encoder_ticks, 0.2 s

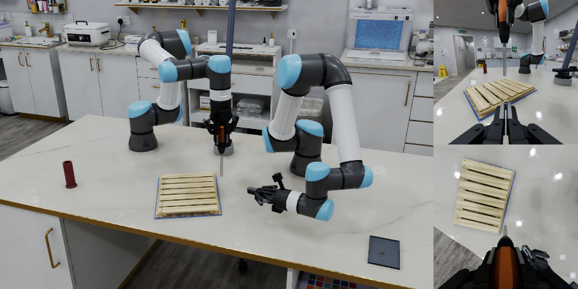R joints 44 26 67 94 90 6, 450 152 287, 1 1 -100, -62 79 1, 30. L joints -28 32 110 57 43 3, 481 288 99, -25 -97 -5, -97 25 0, 2. Camera 1807 642 905, -85 -32 -41, -34 94 -2
2554,2342,2812,3113,3070,2119,30,1735,2414,3305,2700,2532,2086,2

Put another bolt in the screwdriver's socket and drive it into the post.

2576,2421,2669,3053,3068,2140,21,1734,2414,3305,2699,2532,2085,0
